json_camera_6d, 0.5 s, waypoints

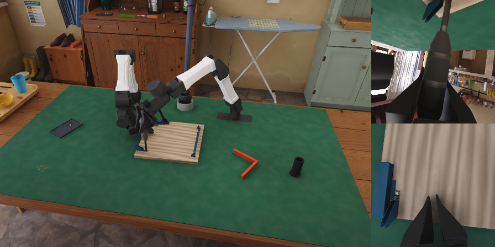R -177 39 1475, 50 68 54, 9 58 -81, 12. L -209 28 1278, -73 68 -12, 56 48 -68, 35. Camera 916, 0 -82 -58
{"right": {"position": [-0.177, 0.039, 1.475], "rotation": [0.863, -0.450, -0.230, 0.086, 0.579, -0.811], "gripper": 0.012}, "left": {"position": [-0.209, 0.028, 1.278], "rotation": [0.399, 0.563, 0.724, 0.559, 0.477, -0.678], "gripper": 0.035}}

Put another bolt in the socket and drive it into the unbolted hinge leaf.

{"right": {"position": [-0.176, 0.038, 1.474], "rotation": [0.858, -0.457, -0.235, 0.086, 0.579, -0.811], "gripper": 0.012}, "left": {"position": [-0.208, 0.026, 1.276], "rotation": [0.391, 0.561, 0.730, 0.567, 0.477, -0.671], "gripper": 0.025}}
